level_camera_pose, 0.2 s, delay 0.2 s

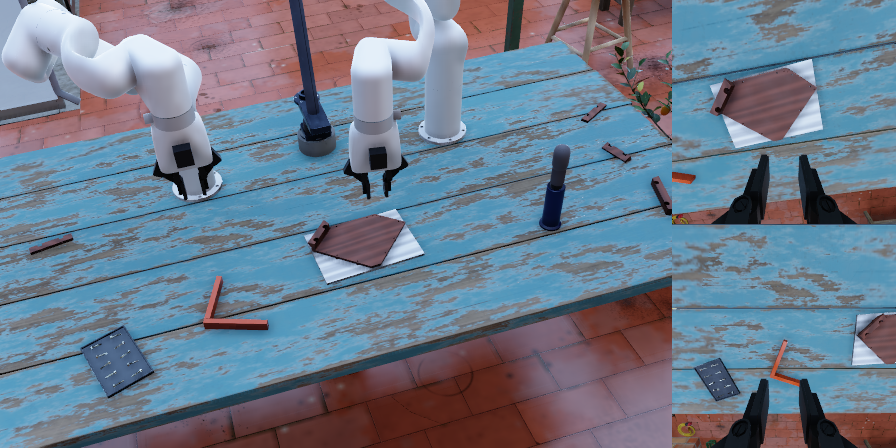R -345 854 1092, 0 100 0, 96 0 27, 31. L 15 925 1145, 0 100 -1, 99 0 10, 30. Camera 1113, -5 67 74, 100 7 0
R414713523500600500596500527031 L504731536500600499599500510030

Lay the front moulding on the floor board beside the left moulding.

L522721532501600500592499539030
